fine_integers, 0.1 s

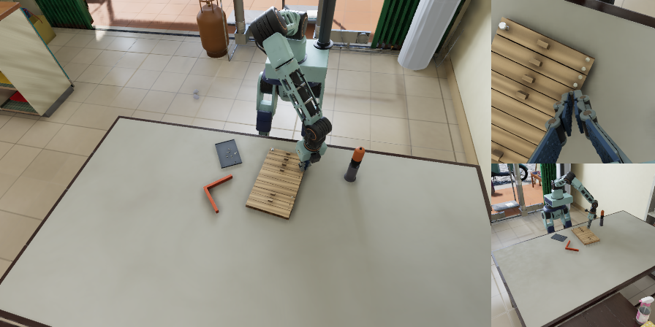R 472 129 46, -16 -10 -98, -53 85 0, 6. Base. Camera 1201 130 1025, -57 -20 -80, -23 97 -8
47203,12888,4577,8131,-28477,803,589,0,0,0

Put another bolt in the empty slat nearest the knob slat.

47195,12885,4187,8134,-28472,813,0,1,-5,0
